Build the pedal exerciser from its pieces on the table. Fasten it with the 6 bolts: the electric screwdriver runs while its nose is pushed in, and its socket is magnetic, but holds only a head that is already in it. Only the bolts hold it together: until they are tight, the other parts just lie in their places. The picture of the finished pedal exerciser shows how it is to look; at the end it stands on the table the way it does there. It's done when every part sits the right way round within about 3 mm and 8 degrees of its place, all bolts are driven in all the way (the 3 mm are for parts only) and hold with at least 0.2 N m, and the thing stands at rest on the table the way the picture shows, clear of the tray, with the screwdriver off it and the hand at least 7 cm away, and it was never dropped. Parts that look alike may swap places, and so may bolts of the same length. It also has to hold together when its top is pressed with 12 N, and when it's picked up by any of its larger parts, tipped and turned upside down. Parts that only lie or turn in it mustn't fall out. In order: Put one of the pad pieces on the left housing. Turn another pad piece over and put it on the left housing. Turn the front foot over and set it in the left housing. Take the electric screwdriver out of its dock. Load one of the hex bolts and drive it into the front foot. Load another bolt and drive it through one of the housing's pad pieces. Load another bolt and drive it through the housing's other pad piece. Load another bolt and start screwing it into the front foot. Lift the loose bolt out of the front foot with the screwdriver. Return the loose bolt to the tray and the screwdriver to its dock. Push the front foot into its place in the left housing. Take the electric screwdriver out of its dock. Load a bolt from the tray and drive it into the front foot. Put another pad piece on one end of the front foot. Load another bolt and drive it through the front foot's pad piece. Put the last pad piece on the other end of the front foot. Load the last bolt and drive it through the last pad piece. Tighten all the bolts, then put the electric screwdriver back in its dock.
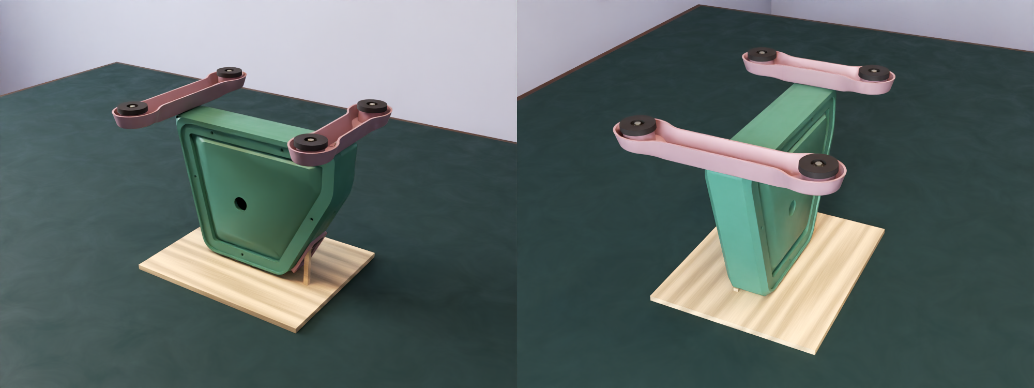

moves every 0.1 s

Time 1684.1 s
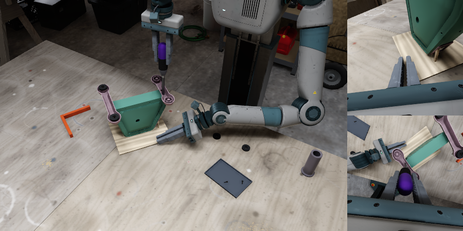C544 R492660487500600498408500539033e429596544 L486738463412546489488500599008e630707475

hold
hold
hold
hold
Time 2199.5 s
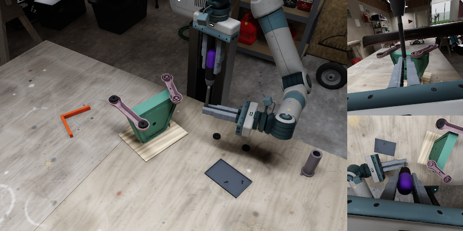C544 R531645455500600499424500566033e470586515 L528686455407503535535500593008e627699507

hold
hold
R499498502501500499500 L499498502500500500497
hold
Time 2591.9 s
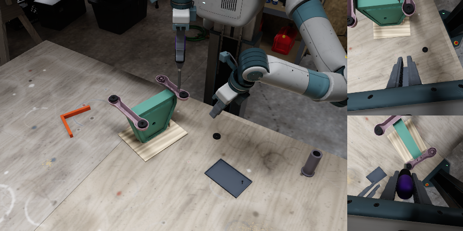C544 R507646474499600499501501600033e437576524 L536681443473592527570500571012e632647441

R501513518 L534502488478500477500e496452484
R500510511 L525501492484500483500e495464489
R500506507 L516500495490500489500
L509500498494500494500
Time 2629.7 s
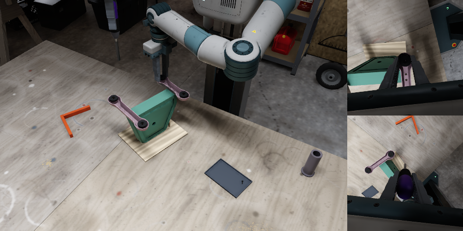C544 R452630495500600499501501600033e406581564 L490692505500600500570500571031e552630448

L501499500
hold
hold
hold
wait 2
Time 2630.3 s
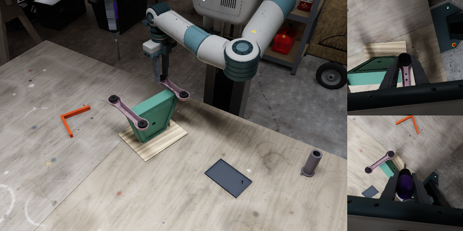C544 R452630495500600499501501600033e406581564 L490691504500600500570500572031e552630448

hold
L501498500500500500515
L501498500500500500513
hold
hold
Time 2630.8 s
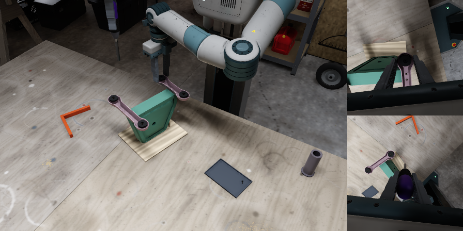C544 R452630495500600499501501600033e406581564 L489691504500600500570500572044e552629448

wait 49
L502498501
L502496501
L501493501
L501489501
L503486499500501500500
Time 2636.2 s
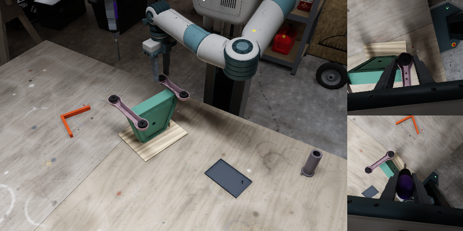C544 R452630495500600499501501600033e406581564 L490690504500600500570500572044e552628448

L507482494499502500500
L513481486499504500465
L521482476498507501500
L530484466498510501500
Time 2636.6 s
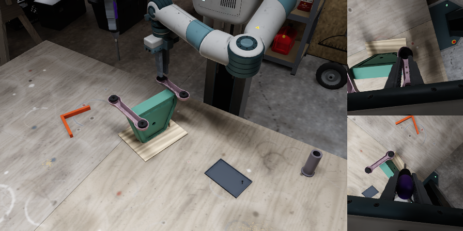C544 R452630495500600499501501600033e406581564 L492685501500600499572500569008e555625445

L539485455497513501500
L544488449496515500500
L547493445496516500500
L547500445495516499500
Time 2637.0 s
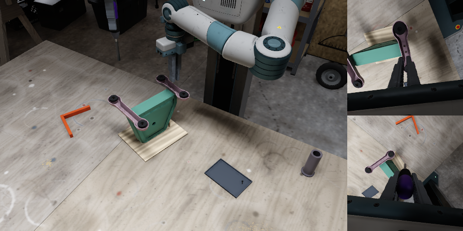C544 R452630495500600499501501600033e406581564 L503681488499600496581503559008e572620437

L546509445495516499500
L545517447495516499500
L544526448495516499500
L543531449495517499500
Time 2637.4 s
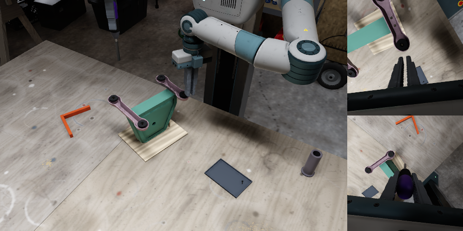C544 R452630495500600499501501600033e406581564 L518685469498600491591506542008e593621433

L542536449495517499500
L542537449495517499500
L542538449495516499500
L543537450495516498500
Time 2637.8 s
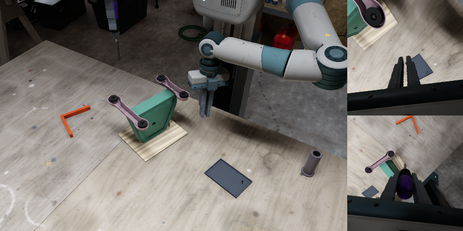C544 R452630495500600499501501600033e406581564 L529695455497599487596506526008e613625433

L543537451495516498500e554505508
L543537451495516498500
L541538451494516498500
L539538450494517498500
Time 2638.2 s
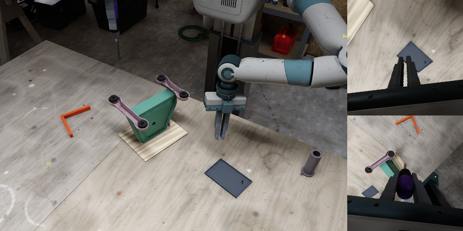C544 R452629495500600499501501600033e406581564 L544709438496598483600505507008e629626436

L539537449494517498500
L538534450495516498500
L538534455495514498500
L534532461495513498500
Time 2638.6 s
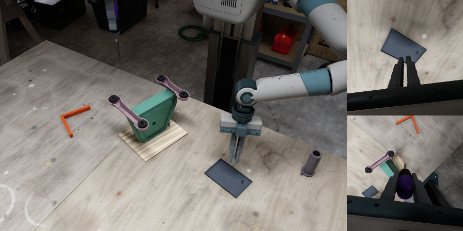C544 R452630495500600499501501600033e406581564 L556721422495598478599503489008e640628439

L527529470496510498500
L520525478497508499500
L512518486
L507512493
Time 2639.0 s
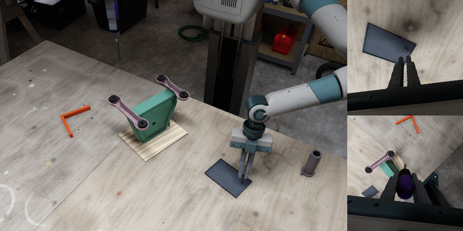C544 R452630494500600499501501600033e406581564 L563729413494597476598501479008e645630441

L503506498499501500500
hold
hold
L500499501
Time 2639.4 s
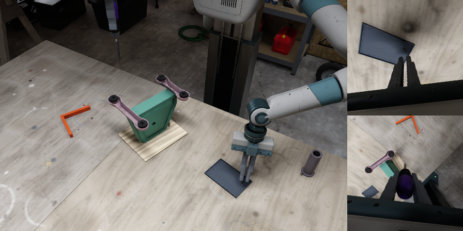C544 R452630494500600499501501600033e406581564 L564731412494597475598500478008e645631442

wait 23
L500499501
L500501501501504499500
L499504501502507499500
L499505501502511498500
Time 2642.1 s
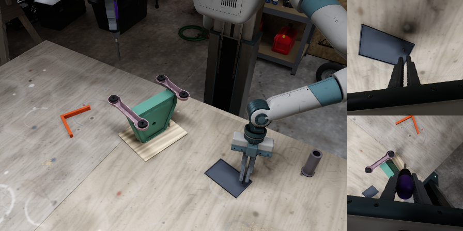C544 R452630495500600499501501600033e406581564 L564732412494597477597500474008e645631441

L499506502503512498500
L499506502502513498500e494497496
L499506502503513499500
L499505502503513499500
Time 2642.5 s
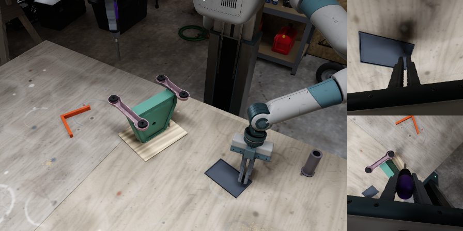C544 R452630495500600499501501600033e406581564 L563734413493598480593499463008e644630441

L499505501503513499500
L499505502503513499500
L499507502503513499500
L500507502502513499500
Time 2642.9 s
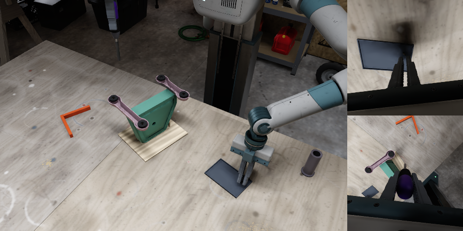C544 R452630495500600499501501600033e406581564 L563736413491598485586500448008e643630440

L500506501502513499500
L500506502502510499500
L499506501501507500500
L500506501
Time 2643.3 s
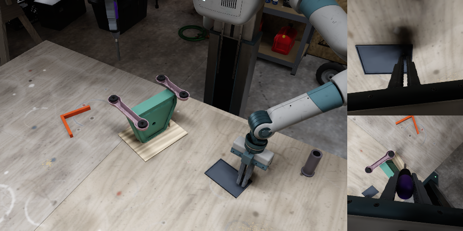C544 R452630494500600499501501600033e406581564 L563738413490599488580500440008e642630440

L500505502
L500505502
L500505502
L499505501
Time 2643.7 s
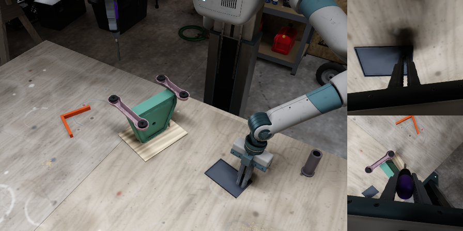C544 R452630495500600499501501600033e406581564 L563740413490599488579500439008e641631440

L499504500
L500499501
hold
hold
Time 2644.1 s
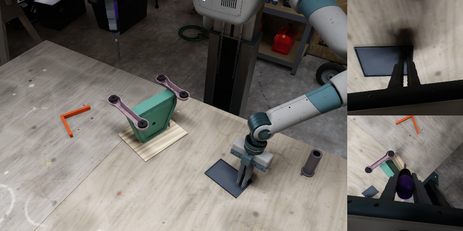C544 R452630494500600499501501600033e406581564 L563740413490599488579500439008e641631440

hold
hold
hold
hold
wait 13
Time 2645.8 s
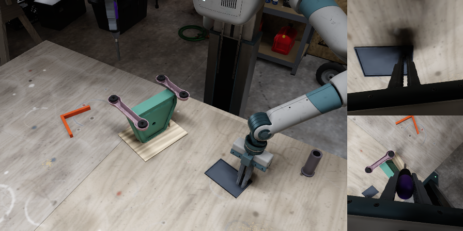C544 R452630495500600499501501600033e406581564 L563740413490599488579500439008e641631440

hold
L499498500
L498498500
hold
L499500500
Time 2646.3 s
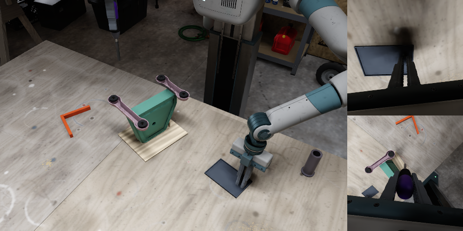C544 R452630494500600499501501600033e406581564 L562740413490599488579500439008e641631440

hold
L500500501500500500497
hold
hold
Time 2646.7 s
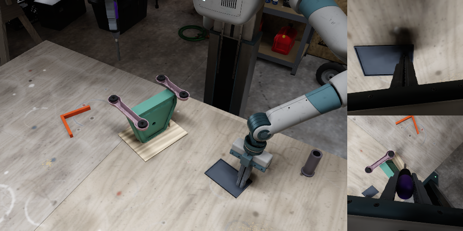C544 R452629495500600499501501600033e406581564 L562740413490599488579500439002e641631440

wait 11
L501499501500500500497
hold
L500498501
hold
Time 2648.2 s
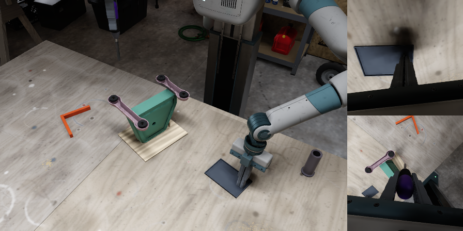C544 R452630494500600499501501600033e406581564 L562740413490599488579500439002e641631440

hold
hold
L500498501
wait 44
R501498501 L500498501
R503498499 L500496501
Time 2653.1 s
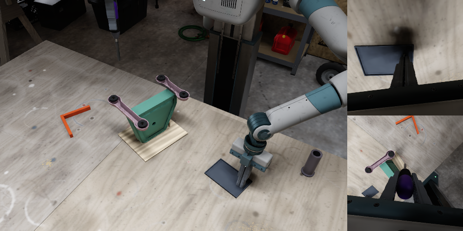C544 R452630494500600499501501600033e406581564 L562740413490599488579500439002e641631440

R507497497 L500494501
R514496492 L500490500
R521496487 L498486501501499500500
R529497479 L495480503503497502500
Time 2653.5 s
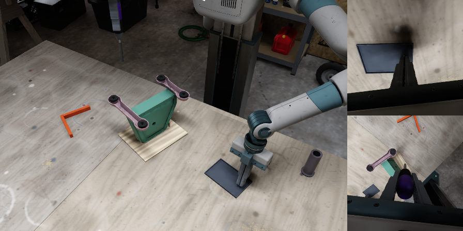C544 R457629492500600500501500600033e408581560 L562737413490599488579501439002e641630440

R534497473 L489474508506493504500
R538497471 L482468515511488508500
R540497471 L474464522516483511500
R541497472e527492460 L467461529522478513500
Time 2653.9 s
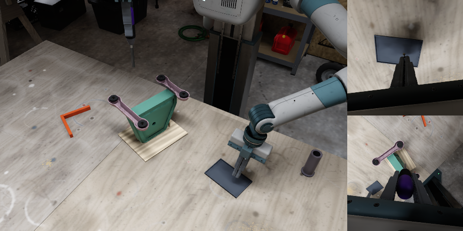C544 R467629483500600500501500600033e414579548 L557729416484599496585511448002e643627440

R541497472 L461458535527474514500
R541496472 L455455538531471514500
R541495470 L452453539534470514500
R540495469 L450451540536470512500e492503498
